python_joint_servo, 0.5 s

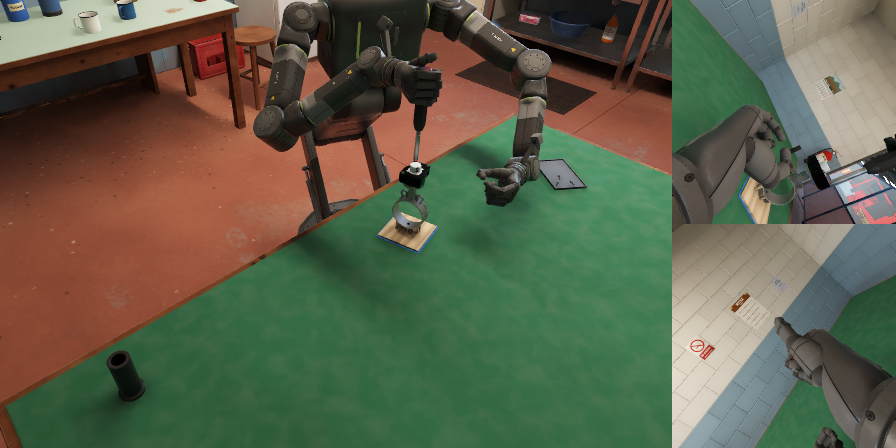R joints 56 27 -45 121 -6 -59 139, 562 -30 403, 58 81 8, 80 -59 11, 0, tips 66 95 80, 22 40 70, 5 37 67, -11 36 67, -29 47 73. L joints 74 32 -108 63 -125 -49 -54, 608 59 151, -10 -96 25, -99 11 2, 4, tips 18 -34 106, 18 -61 108, 6 -44 74, -10 -40 66, -21 -39 60. Torso joints 247. Base. Camera 1429 -578 835, -73 24 -64, 31 95 0
right.servo_j([0.981, 0.468, -0.779, 2.114, -0.105, -1.024, 2.425])
right.gripper.move(0.000)
right.move_thumb(0.066, 0.095, 0.080)
right.move_index(0.022, 0.040, 0.070)
right.move_middle(0.005, 0.037, 0.067)
right.move_ring(-0.011, 0.036, 0.067)
right.move_little(-0.029, 0.047, 0.073)
left.servo_j([1.298, 0.557, -1.886, 1.093, -2.173, -0.863, -0.948])
left.gripper.move(0.004)
left.move_thumb(0.018, -0.034, 0.106)
left.move_index(0.018, -0.061, 0.108)
left.move_middle(0.006, -0.044, 0.074)
left.move_ring(-0.010, -0.040, 0.066)
left.move_little(-0.021, -0.039, 0.060)
torso.move(0.247)
base.move(0.000, 0.000, 0.000)

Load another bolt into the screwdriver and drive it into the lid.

right.servo_j([0.986, 0.469, -0.778, 2.116, -0.095, -1.031, 2.418])
right.move_thumb(0.064, 0.096, 0.080)
right.move_index(0.023, 0.042, 0.067)
right.move_middle(0.005, 0.039, 0.063)
right.move_ring(-0.011, 0.038, 0.063)
left.servo_j([1.299, 0.559, -1.886, 1.095, -2.173, -0.863, -0.948])
left.move_ring(-0.010, -0.040, 0.065)
